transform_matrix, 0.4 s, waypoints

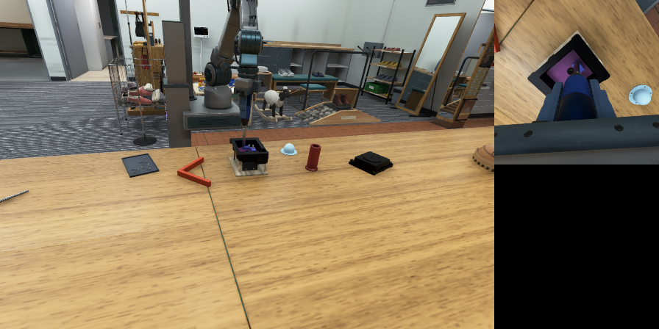R 56 -504 196, -1 0 -100, 62 78 0, 33. Base. Camera -208 -1335 458, 28 84 -47, 95 -29 6
matrix: -0.783 0.622 -0.006 0.056 0.622 0.783 0.004 -0.504 0.007 -0.001 -1.000 0.196; gripper: 0.033
base: 0.000 0.000 0.000

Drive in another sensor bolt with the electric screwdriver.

matrix: -0.783 0.623 -0.005 0.072 0.623 0.783 0.002 -0.519 0.005 -0.001 -1.000 0.218; gripper: 0.023
